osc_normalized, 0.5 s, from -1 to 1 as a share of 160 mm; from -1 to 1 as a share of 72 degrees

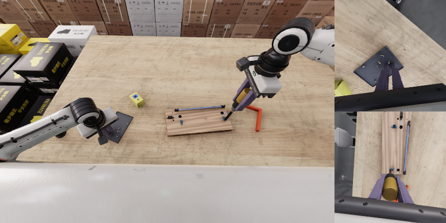R 435 -273 171, 0 0 -100, 100 0 0, 34. L 374 275 18, 16 14 -98, -65 76 0, 10. Base. Camera 138 1 594, 52 1 -86, 1 -100 0

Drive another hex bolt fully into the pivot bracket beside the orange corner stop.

[0.002, -0.001, -0.026, 0.000, 0.000, 0.000, 0.62, 0.000, 0.000, -0.013, 0.001, 0.001, 0.006, 0.90, 0.000, 0.000, 0.000]
